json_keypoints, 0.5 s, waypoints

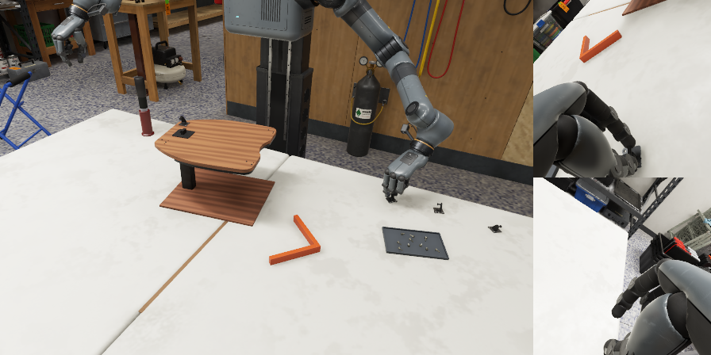R 471 -504 1054, 0 0 -100, 96 -26 0, 12, tips 17 26 123, 25 67 125, 6 44 75, -13 40 67. L 326 556 789, 1 0 -100, -89 45 -1, 0, tips 16 -34 123, 24 -56 125, 6 -45 65, -13 -42 58. Base. Camera 1301 622 1406, -76 -37 -54, -45 89 2
{"right": {"points": [471.0, -503.8, 1173.8, 455.3, -500.1, 1053.8, 486.6, -508.6, 1053.8], "thumb": [16.7, 26.2, 122.9], "index": [25.3, 66.7, 124.6], "middle": [5.6, 43.7, 74.7], "ring": [-13.1, 40.0, 66.7]}, "left": {"points": [325.7, 556.6, 909.1, 317.4, 560.6, 789.0, 335.3, 551.5, 789.1], "thumb": [16.0, -34.0, 123.4], "index": [24.3, -56.4, 125.5], "middle": [5.6, -44.7, 65.2], "ring": [-13.5, -42.3, 57.9]}, "base": [0.0, 0.0, 0.000]}

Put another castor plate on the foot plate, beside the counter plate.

{"right": {"points": [470.9, -503.9, 1173.8, 455.0, -500.2, 1053.8, 486.6, -508.8, 1053.8], "thumb": [16.8, 26.2, 123.0], "index": [25.5, 66.3, 124.6], "middle": [5.6, 43.9, 74.4], "ring": [-13.1, 40.0, 66.8]}, "left": {"points": [362.9, 513.8, 974.0, 354.2, 517.1, 853.9, 372.8, 509.9, 854.1], "thumb": [18.4, -41.0, 121.4], "index": [23.4, -48.9, 123.0], "middle": [5.6, -44.8, 65.3], "ring": [-13.3, -41.8, 58.1]}}
